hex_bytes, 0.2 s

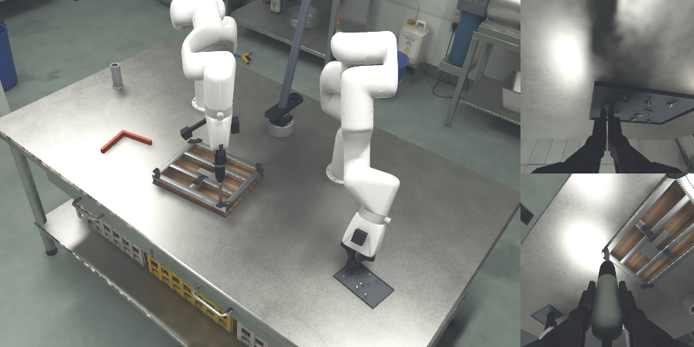R -84 980 1206, 0 100 0, -15 0 99, 31. L 308 1194 982, -27 89 -37, 81 0 -59, 2. Camera 1989, 2 66 75, 100 -3 0

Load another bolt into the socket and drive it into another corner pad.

8047FF804800800800FFF7C57B677883182190DFFF
